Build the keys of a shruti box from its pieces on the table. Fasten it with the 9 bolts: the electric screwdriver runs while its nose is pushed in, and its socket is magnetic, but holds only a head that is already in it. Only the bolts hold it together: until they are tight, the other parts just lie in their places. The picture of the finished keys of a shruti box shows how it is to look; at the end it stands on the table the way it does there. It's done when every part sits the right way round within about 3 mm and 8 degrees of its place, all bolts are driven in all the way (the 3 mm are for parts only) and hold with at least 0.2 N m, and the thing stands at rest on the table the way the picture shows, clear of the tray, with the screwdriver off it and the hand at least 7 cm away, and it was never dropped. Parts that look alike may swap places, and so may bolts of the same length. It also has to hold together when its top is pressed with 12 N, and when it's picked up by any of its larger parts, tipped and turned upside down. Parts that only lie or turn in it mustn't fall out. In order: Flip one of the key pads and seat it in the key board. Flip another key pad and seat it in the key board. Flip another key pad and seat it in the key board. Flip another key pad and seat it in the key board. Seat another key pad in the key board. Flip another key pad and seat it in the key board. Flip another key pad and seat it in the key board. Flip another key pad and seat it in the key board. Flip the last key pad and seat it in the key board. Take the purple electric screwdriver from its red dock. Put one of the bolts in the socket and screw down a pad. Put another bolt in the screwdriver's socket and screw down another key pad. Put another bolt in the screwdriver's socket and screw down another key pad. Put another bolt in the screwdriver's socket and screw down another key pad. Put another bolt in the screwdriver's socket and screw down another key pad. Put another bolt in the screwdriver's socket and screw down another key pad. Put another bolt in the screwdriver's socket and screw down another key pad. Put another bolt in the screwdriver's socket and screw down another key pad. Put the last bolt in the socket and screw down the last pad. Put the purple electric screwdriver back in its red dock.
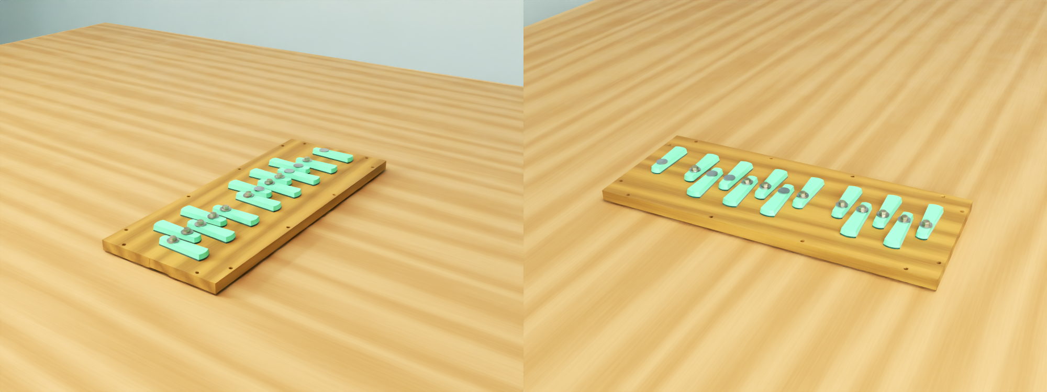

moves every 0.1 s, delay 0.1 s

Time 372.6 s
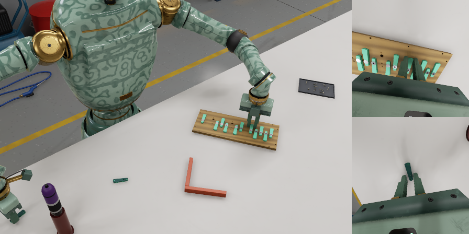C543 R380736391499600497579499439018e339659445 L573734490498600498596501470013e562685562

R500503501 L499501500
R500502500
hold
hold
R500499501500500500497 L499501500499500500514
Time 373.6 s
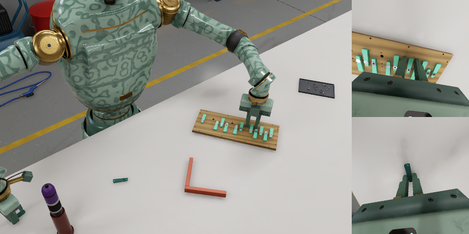C543 R380737391499600497579499439011e339659445 L572734491498600498596502470021e562685562

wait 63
R500499500500500500497
R500497500500500500497 L501498500
R501493500500500500497 L500495500
R501487501500500500497 L499488500
R501481503500499499497 L497482502499500501500
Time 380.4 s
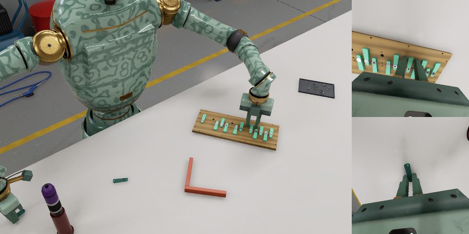C543 R381735391499600497579499439011e339659445 L573733490498600498596502470021e562685562

R506479510502496497497 L490479504498499503500
R512479518504493494497 L482478506496497506500
R519481528505489491497 L470480508493496511500
R525483537507485487497 L460481510491494515509
R529484543508482485497 L453482512490493518500
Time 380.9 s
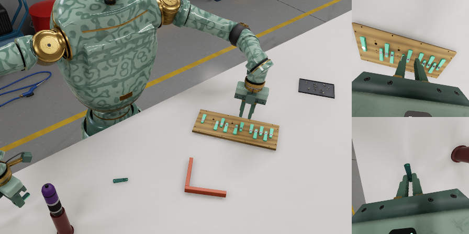C543 R387725400509600503586493450011e336653448 L563723493487599489596510474021e564680567

R531484544508481483497 L449481512489493520500
R534484544507481482497e494493509 L448481511488493521500e496506533
R535484543506482482497 L448480509488493523500
R538483540505482481497 L448479506489493525500
R540482538504482480497 L450477502489494526500
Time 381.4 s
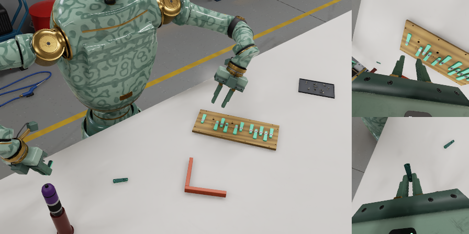C543 R404717423534591522593470478011e332647453 L536712498456584466590540482030e563682584

R541483536503483479497 L453476496489494527500
R542484536503484478497 L457474491489494528500
R542483533502485478500 L461473485489494528500
R542482530501485477500 L465473480489495528500
R544482528500486477500 L469474477490496529500
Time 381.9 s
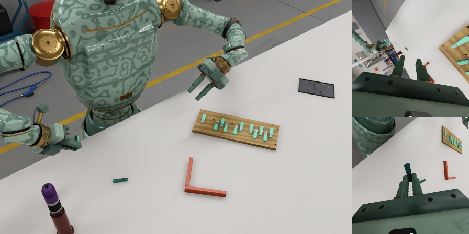C543 R425708441556573539578438503011e334650451 L513699493429547447565574480030e559688592

R546482527499488476500 L472475475490497529500
R547481525498489476500 L476477474491498525500
R548482522498490475500 L478480475493499521500
R549481519498491475500 L480486478495499515500
R549481517497492475500e529529480 L483492484497499509500
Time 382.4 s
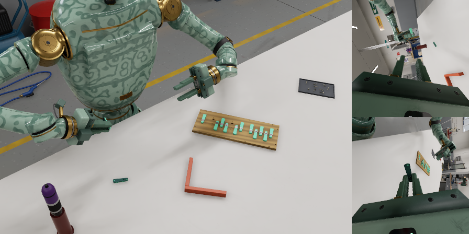C543 R453698455573543553539410519011e344664440 L499686479420503441527591468030e549706580

R550481515496493475500 L488496490499499504500
R551481513496495475500 L493498495
R551482511496496475500 L497500498
R550482511496497475500
R548483512496498478500e545543498
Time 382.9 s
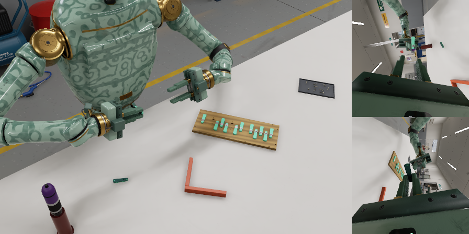C543 R479689461580512559494404528011e364683433 L495686476420500440524592468030e547708577

R544486512497500482500
R535491512498500487500
R526495511499500492500
R516498508500501496497
R508499505500501498497
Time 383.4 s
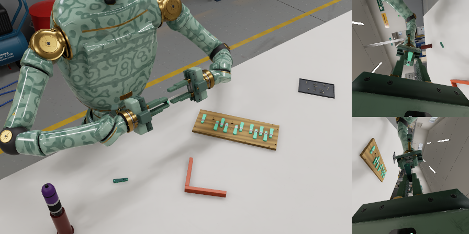C543 R496684467580497560474408531011e381696434 L495686476420500440524592468030e547708577

R503500503500500500497
R501500501500500500497
R500499500500500500497
R499499500500500500497
R499500501499500500497
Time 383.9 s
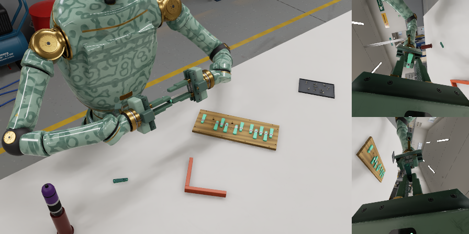C543 R497684468580497560474408530011e382696434 L495686476420500440524592468030e547708577

R500500501
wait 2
R500499500500500500497
R499499500500500500497
hold
R500500501500500500497
hold
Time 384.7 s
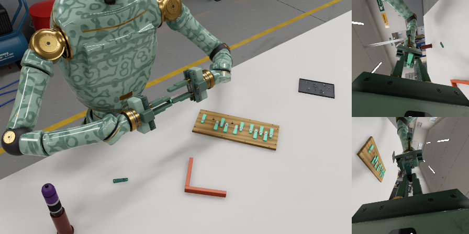C543 R497684468580497560474409531011e382696434 L495686476420500440524592468030e547708577

hold
R499499500
hold
R499499500500500500497
hold
R500500501
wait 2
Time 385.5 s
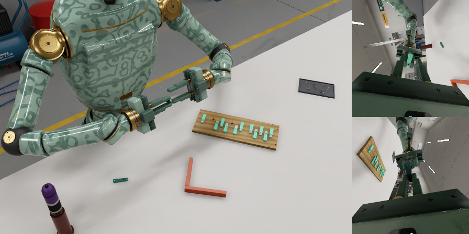C543 R497684468580497560474409531011e382696434 L495686476420500440524592468030e547708577

hold
R500499500500500500497
R500499500500500500497
hold
R499500501500500500497
R499500501500500500497
R500499500500500500497
R500499500
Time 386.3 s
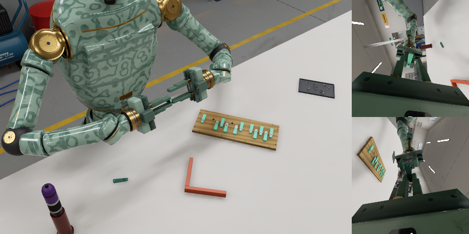C543 R497684468580497560474409531011e382696434 L495686476420500440524592468030e547708577

hold
hold
R499500500500500500497
R500500500500500500497
R500499501500500500497
R500499501
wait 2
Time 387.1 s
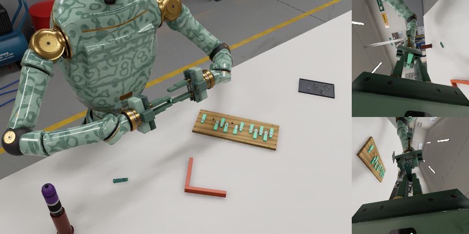C543 R497684468580497560474409531011e382696434 L495686476420500440524592468030e547708577

R499499500500500500497
R499499501500500500497
R500500501500500500497
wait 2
R499499500 L499500500
L497500499
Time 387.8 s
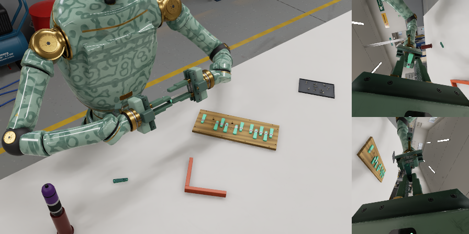C543 R497684468580497560474409531011e382696434 L495686476420500440524592468030e547708577

R500499500500500500497 L494500498500500499500
L492500496501500498500e499502493
L491500495
R499500501 L492500495501500499500
L494500496
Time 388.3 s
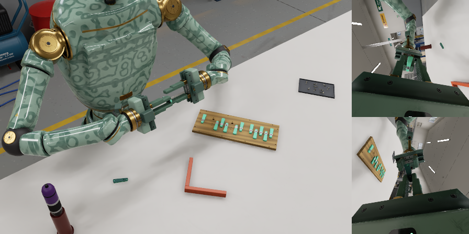C543 R497684468580497560474409531011e382696433 L491686473420502440526591469030e547709573

R499499501500500500497 L496500498
R500499500 L498500499
R500500500500500500497
hold
L500499500500500500479
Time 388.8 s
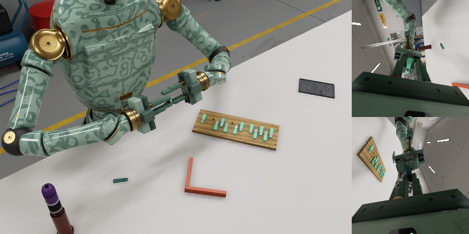C543 R497684468580497560474408531011e382696434 L490686473420502440526592469030e547709572

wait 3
R500499501500500500497 L500500501500500500496
R500499501500500500497
R500499501500500500497
R499499500500500500497
R499499500500500499497 L499500500
hold
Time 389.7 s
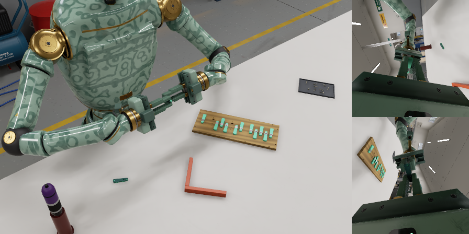C543 R497684468580497560474409531011e382696434 L490686473420502440526592469013e547709572

R500499501500500500497
R500499501500500500497
hold
R500499500500500500497
R500499500500500500497
R500499500500500500497
R500499501500500500497
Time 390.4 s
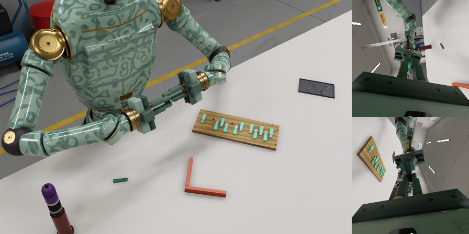C543 R497684468580498560474409531011e382696434 L490686472420502440525592469013e547709572

R500499501500500500497
R500499501501501500497
R500499500501501500497
R500499500500500500500
hold
hold
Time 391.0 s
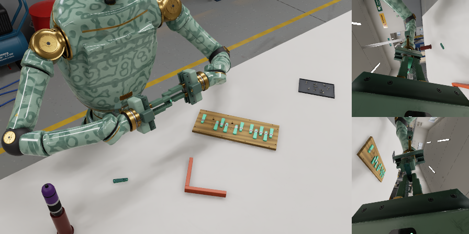C543 R497684468580498560474409531011e382696434 L490686472420502440526592469013e547709572

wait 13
R500499501500500500514
R500499501500500500513
hold
R499500500
R498500499 L501499501
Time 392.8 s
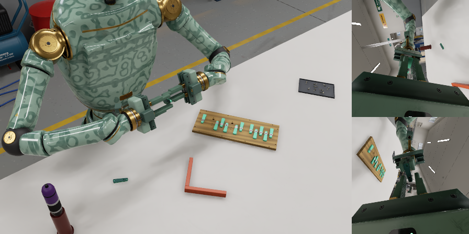C543 R497684468580498560474409531024e382696433 L490686473420502440526592469013e547709572

R497499498 L503500503500500499500
R493500495 L509503506501500495500
R489501491498500501500 L516507508503500490500
R486505487493500504500 L524513510505501484500
R483510485488499507500 L532519511508502478500
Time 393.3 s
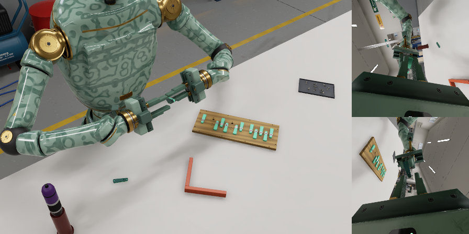C543 R493685465580500560475409533024e378693433 L495689475421512440535589472013e552704576

R482516483482498510506 L538523512510503473500
R481522480477498513500e488466488 L541525513510504470500
R481525478474497516500 L542525514511505470500
R480525478473495517500 L543525514512506470500
R480525478473493518500 L543524514512507470500
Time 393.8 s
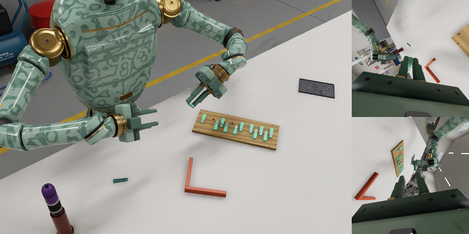C543 R485694455575534557490422561030e373681429 L514700481432554450569570481013e560690577

R478525477473493518500 L543524515513508471500
R478524477474492519500 L543523515514508471500
R478524476475491519500 L543521515514509472500
R479524476476489520500 L542521515515509473500
R479523476477489521500 L540521515515509474500
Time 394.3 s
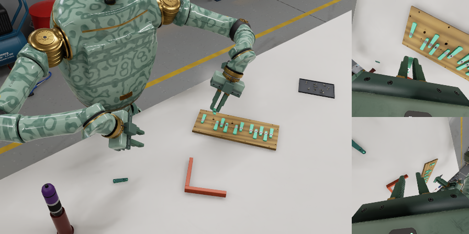C543 R472708441546581535499461592030e377669424 L540714490469593478594527480013e565677571

R479521476478489521500 L534522513513509478500
R478520477480489521500 L527522509511507483500
R480520480483490519500 L517522505507504489500
R484520485487491515500 L508521503504502495500
R490521492491494510500 L502517502
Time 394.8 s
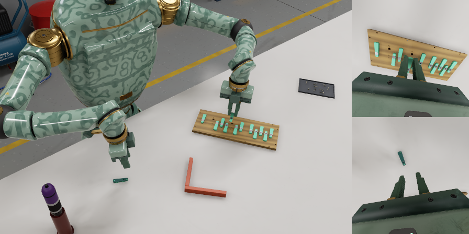C543 R461719428510599508488493599030e386665422 L555726496498600499596502472013e565677567

R496520498 L500510501
R499517500 L499505500
R499512501 L499502500
R499506501
hold
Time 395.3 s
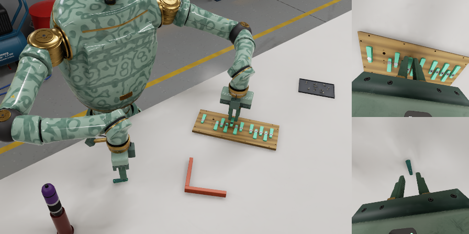C543 R460728426503600502485498599030e387669422 L555730496498600500596502472013e564679567

R500500501
hold
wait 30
R500500500500500501497 L499499500500500499507
R500501500 L500500500
R500503500499500500497 L500502500
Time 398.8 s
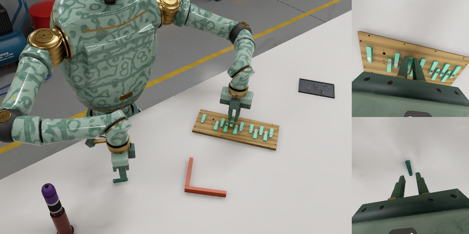C543 R460728426503600503485498599027e388669422 L555730496499600500596501472013e564679567

R499508500 L500505500
R499512499500500500497 L499506500
R500513499 L499506500
R500513500500500500497 L500505500
R500510501 L501503500
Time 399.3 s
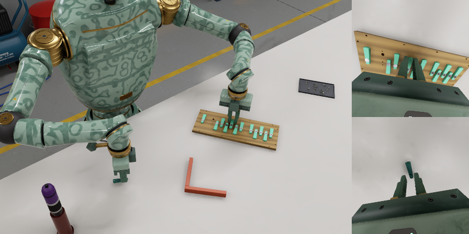C543 R460733426503600502485498599021e388671423 L555733496499600500596501472013e564680567

R499507501 L500502500
R499504501 L500502500
R500502501
R500501500 L500502500
R500500500
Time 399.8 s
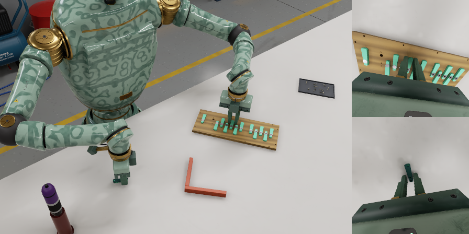C543 R460737427503600502485498599018e388674423 L555734496499600500596501472013e564681567

hold
R500500500500500500497 L500501500500500500514
L500501500500500500508
R500499500500500500497 L500501500500500500497
hold
